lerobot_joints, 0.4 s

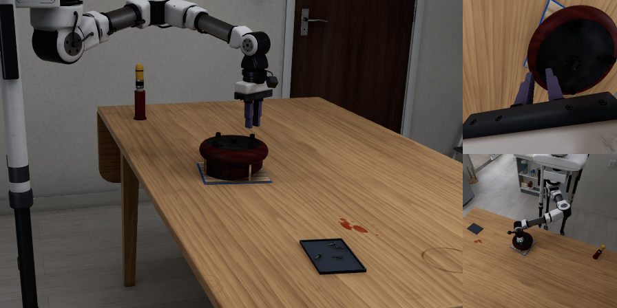R joints -37 103 102 98 78 77 4, 757 -98 897, 1 0 -100, -89 -46 -1, 22. Torso joints 640. Base. Camera 101 -1758 1347, 32 90 -29, 94 -33 3
{"j1.pos": -37.1, "j2.pos": 103.1, "j3.pos": 101.5, "j4.pos": 98.3, "j5.pos": 78.4, "j6.pos": 76.8, "j7.pos": 3.9, "grip.pos": 20, "t1.pos": 640.2, "forward.pos": 0.0, "left.pos": 0.0, "turn_left.pos": 0.0}

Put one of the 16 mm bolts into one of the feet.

{"j1.pos": -37.3, "j2.pos": 104.2, "j3.pos": 100.4, "j4.pos": 98.1, "j5.pos": 77.0, "j6.pos": 78.0, "j7.pos": 4.3, "grip.pos": 20, "t1.pos": 640.2, "forward.pos": 0.0, "left.pos": -0.2, "turn_left.pos": 0.0}
